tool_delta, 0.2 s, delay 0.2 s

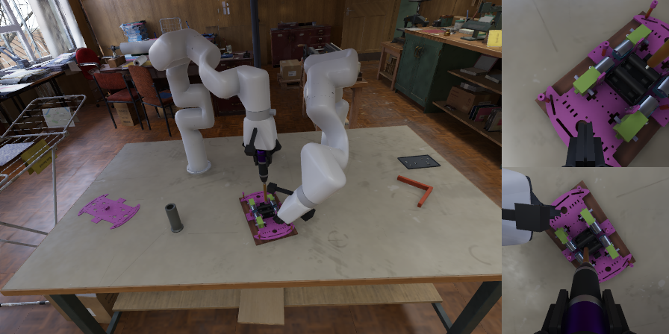R 3 461 738, 2 100 -1, -93 2 36, 31. L 48 638 636, -52 81 27, 46 0 89, 0. Camera 724, -4 55 83, 100 8 0

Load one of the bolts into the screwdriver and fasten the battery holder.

R498501511499500500469 L487490536497500506500
